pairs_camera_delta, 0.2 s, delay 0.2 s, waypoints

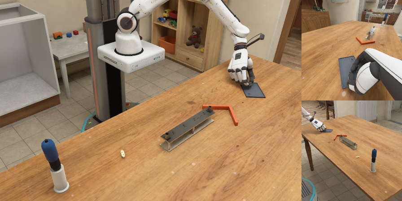R 532 -84 1428, 43 87 24, -58 47 -67, 0, tips 24 52 155, 26 83 157, 9 61 105, -14 57 94, -30 55 85. Base. Camera 717, 1 -84 -55

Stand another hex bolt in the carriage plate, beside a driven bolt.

position x=+1 y=+7 z=+4 rotation rx=-0.6 ry=+0.0 rz=+0.2 thumb thumb_x=+0 thumb_y=+0 thumb_z=+0 index index_x=+0 index_y=+0 index_z=+0 middle middle_x=+0 middle_y=+0 middle_z=+0 ring ring_x=+0 ring_y=+0 ring_z=-1 little little_x=+0 little_y=+0 little_z=+0 | base forward=+0 left=+0 turn_left=+0.0
